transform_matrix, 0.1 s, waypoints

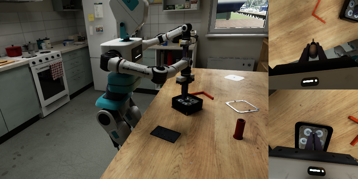R 467 51 74, 0 0 -100, 60 80 0, 7. L 422 392 260, 1 0 -100, -26 -97 0, 29. Base. Camera 588 -1168 650, -35 85 -39, 93 36 -5
right matrix: -0.797 0.604 -0.002 0.467 0.604 0.797 -0.001 0.051 0.001 -0.002 -1.000 0.074; gripper: 0.007
left matrix: 0.965 -0.261 0.008 0.422 -0.261 -0.965 0.002 0.392 0.007 -0.004 -1.000 0.260; gripper: 0.029
base: 0.000 0.000 0.000

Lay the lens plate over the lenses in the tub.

right matrix: -0.792 0.611 0.000 0.467 0.611 0.792 -0.001 0.052 0.000 -0.001 -1.000 0.073; gripper: 0.000
left matrix: 0.965 -0.262 0.008 0.423 -0.262 -0.965 0.003 0.392 0.007 -0.005 -1.000 0.261; gripper: 0.000
